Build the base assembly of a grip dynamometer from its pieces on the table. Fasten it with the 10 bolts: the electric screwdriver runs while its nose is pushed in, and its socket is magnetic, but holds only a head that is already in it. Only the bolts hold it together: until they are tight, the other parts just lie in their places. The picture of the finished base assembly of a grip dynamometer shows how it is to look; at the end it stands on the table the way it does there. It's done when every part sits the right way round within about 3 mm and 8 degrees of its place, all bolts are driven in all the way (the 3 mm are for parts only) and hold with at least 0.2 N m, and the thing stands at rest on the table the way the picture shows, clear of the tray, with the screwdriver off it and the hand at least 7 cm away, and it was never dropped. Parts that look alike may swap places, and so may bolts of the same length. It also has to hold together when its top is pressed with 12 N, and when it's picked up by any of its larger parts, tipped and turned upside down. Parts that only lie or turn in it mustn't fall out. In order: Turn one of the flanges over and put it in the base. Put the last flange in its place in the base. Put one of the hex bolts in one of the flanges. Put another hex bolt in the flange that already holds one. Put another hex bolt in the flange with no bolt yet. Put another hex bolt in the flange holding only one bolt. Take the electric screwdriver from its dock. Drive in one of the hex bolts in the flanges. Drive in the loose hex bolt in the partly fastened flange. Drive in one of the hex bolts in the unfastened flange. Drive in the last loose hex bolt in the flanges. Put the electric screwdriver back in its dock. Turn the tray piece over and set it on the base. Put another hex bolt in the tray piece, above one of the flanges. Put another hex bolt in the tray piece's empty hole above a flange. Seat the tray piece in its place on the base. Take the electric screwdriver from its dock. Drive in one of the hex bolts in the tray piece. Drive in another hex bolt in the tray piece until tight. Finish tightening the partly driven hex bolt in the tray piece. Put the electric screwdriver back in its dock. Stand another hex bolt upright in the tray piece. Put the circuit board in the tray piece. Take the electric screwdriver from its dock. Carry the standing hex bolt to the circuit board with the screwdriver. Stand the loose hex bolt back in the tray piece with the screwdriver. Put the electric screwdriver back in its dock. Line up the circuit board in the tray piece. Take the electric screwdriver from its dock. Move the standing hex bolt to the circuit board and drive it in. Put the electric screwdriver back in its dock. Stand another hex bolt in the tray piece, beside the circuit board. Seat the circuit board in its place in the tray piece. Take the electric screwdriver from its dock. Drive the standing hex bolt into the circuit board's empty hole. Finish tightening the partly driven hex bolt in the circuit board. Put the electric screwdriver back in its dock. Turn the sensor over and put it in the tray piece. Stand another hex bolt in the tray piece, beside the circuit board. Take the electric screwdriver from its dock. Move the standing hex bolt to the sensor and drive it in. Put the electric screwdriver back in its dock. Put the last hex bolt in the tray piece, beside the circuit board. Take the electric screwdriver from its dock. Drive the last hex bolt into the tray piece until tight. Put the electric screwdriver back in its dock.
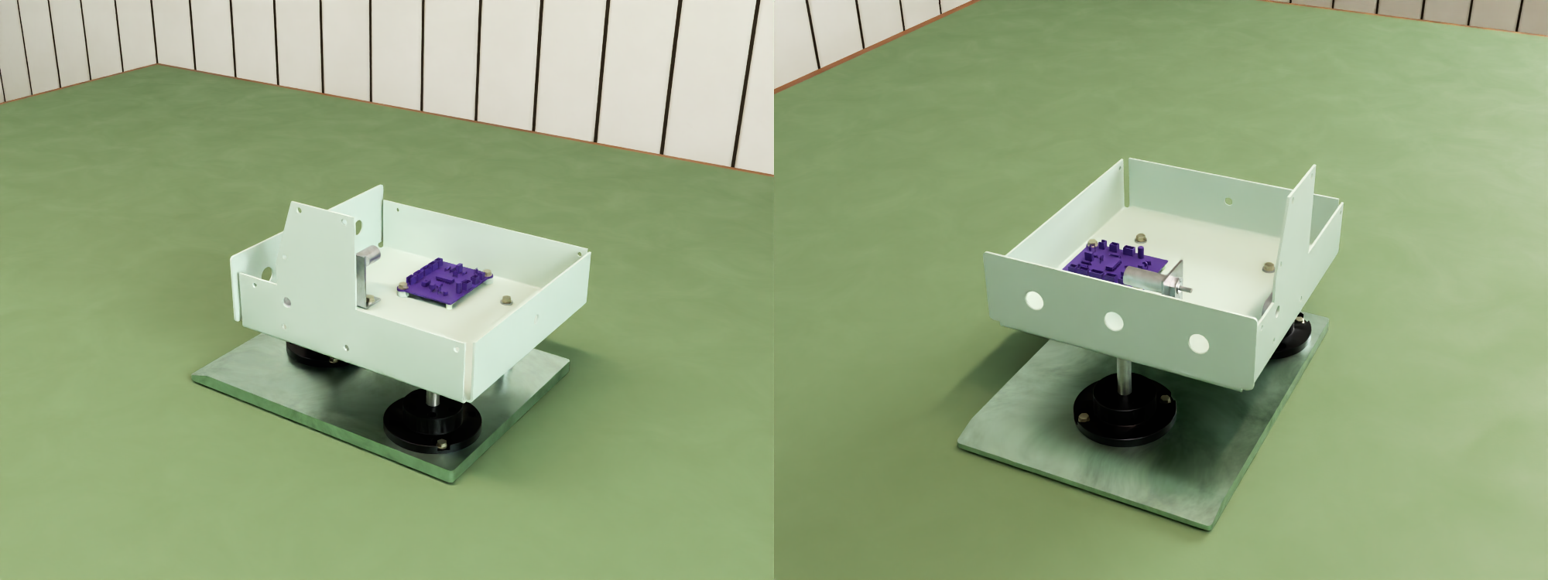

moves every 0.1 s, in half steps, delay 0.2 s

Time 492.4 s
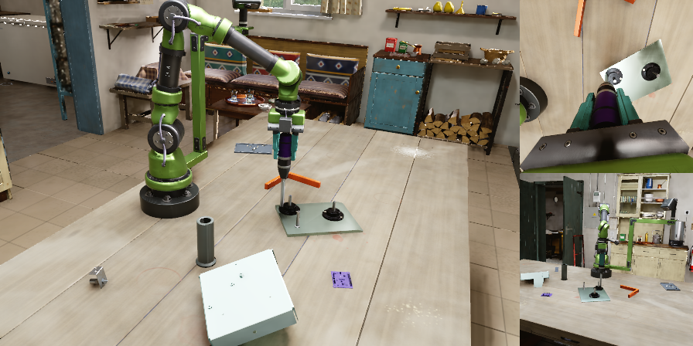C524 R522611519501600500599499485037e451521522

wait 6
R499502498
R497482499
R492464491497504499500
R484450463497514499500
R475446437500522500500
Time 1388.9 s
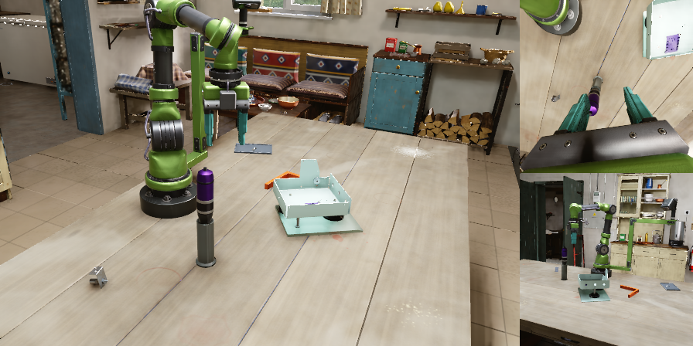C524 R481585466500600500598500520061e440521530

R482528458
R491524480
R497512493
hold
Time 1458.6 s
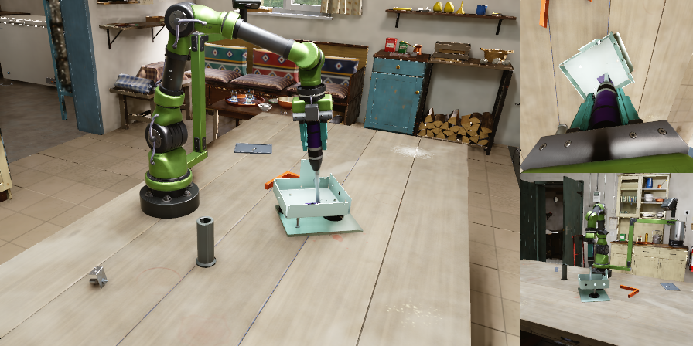C524 R540597501515599501598485485037e456523514

R504498500
R504498500
R507498501500500500500
R510498502501500502500
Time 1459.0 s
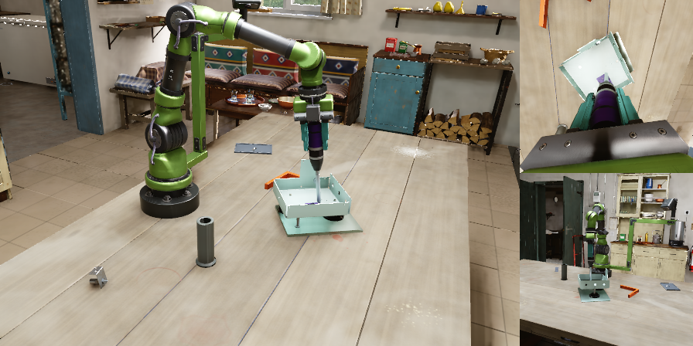C524 R540597501514599501598486485037e457523514

R512498503500500504500
R514498503499500507500
R516500502500500509500
R518500501498500510500
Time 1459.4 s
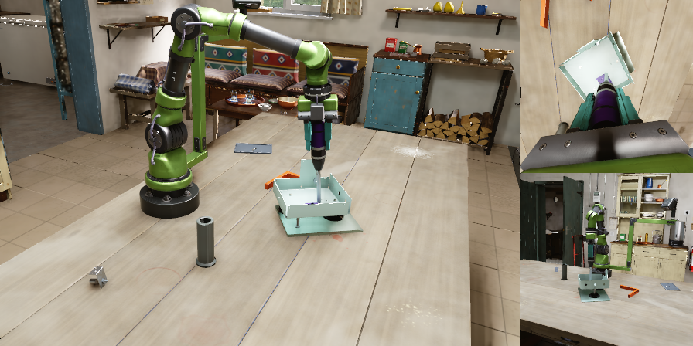C524 R542597502509600500599491485037e462524512

R515502500498500510500
R513502501500500509500
R508502499498500505500
hold
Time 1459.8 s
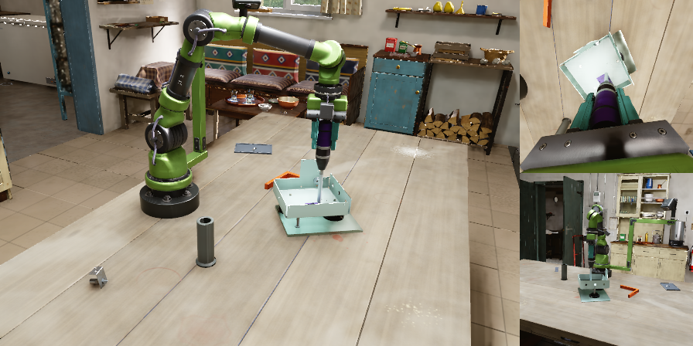C524 R546596502501600499599499485037e469527509

hold
hold
hold
hold
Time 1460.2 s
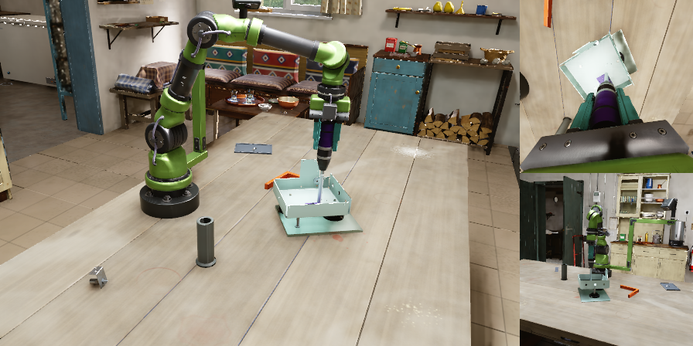C524 R546597502500600499599500486037e470528509

hold
hold
R500502500
R500506500
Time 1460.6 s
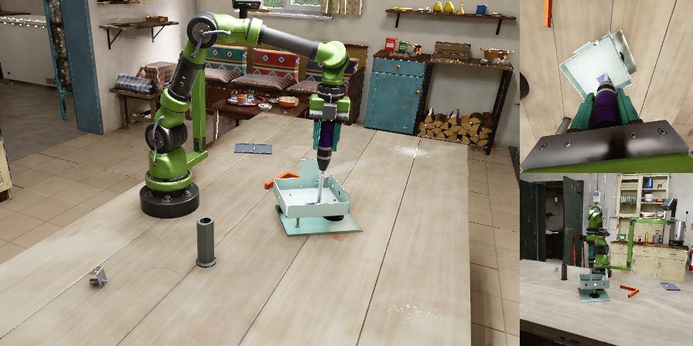C524 R546597502500600499599500486037e470528509

R502510499
R502512499500500500500
hold
R500508500
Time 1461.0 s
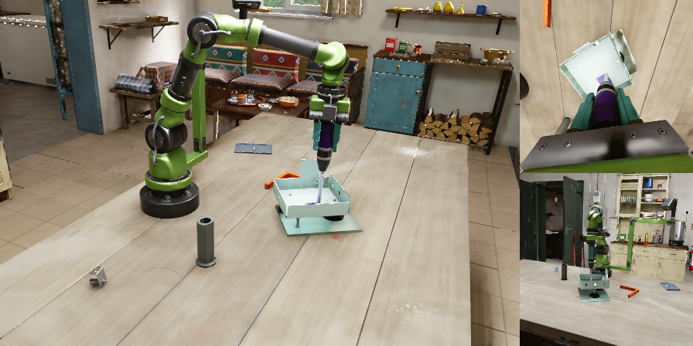C524 R546598502499600499599501486037e470528509

R500508500
hold
hold
R500508500
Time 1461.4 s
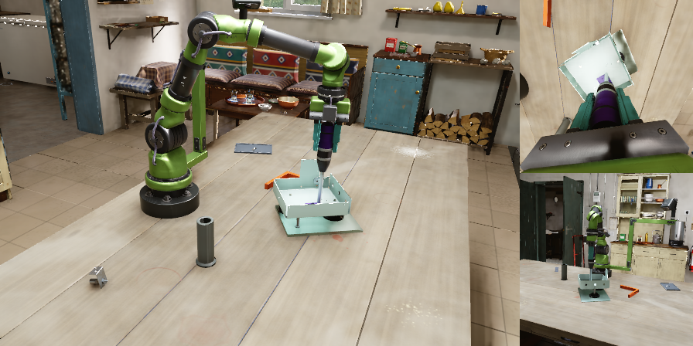C524 R546598502499600499599500486037e470528509

hold
R500508500
hold
hold
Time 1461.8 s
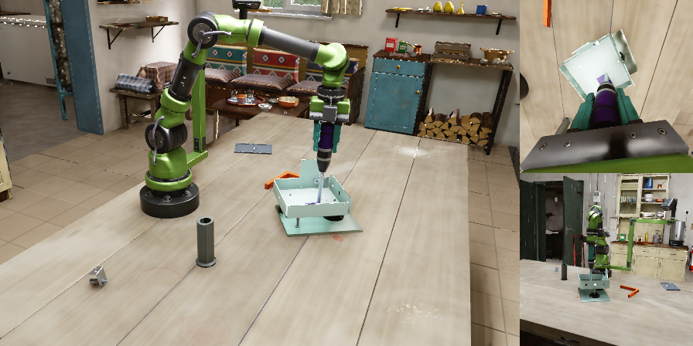C524 R546598502499600499599500486037e470528509

R500510500
hold
R500508500
hold
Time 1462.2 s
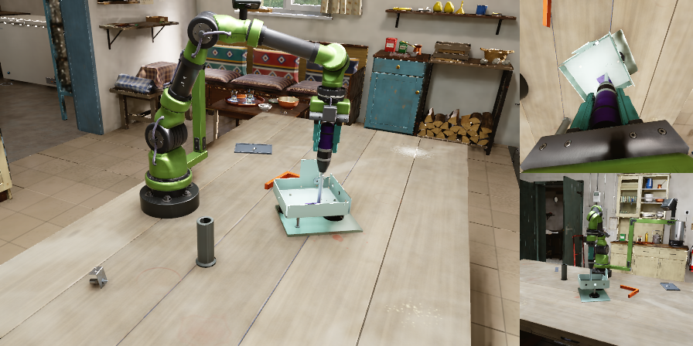C524 R546598502500600499599500486037e470528509

hold
hold
hold
R500510500
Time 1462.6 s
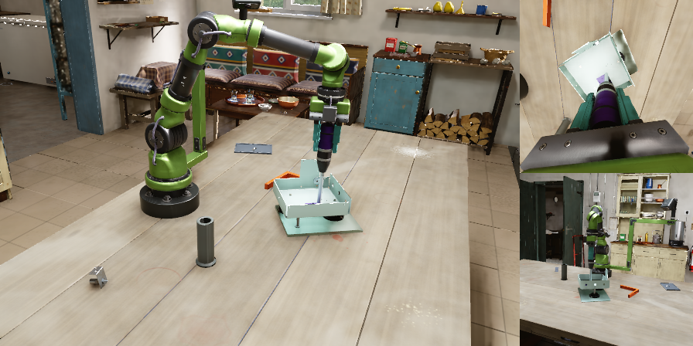C524 R546598502500600499599500486037e470528509

hold
hold
hold
hold
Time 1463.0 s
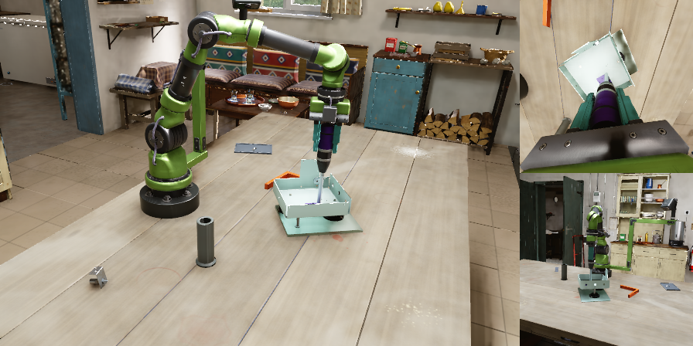C524 R546598502499600499599500486037e470528509

hold
Re504498529
hold
R500508500
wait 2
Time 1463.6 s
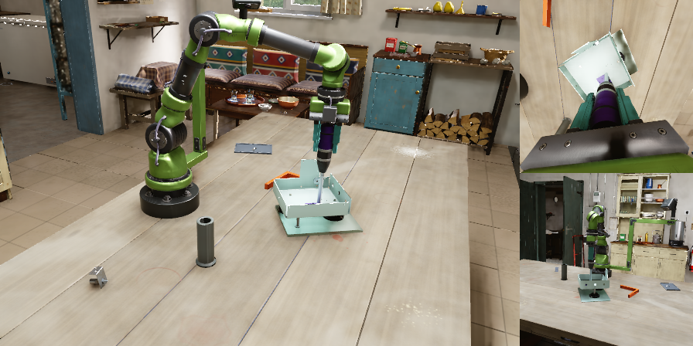C524 R546598502500600499599500486037e470527513

hold
hold
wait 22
R500504500
R499486498
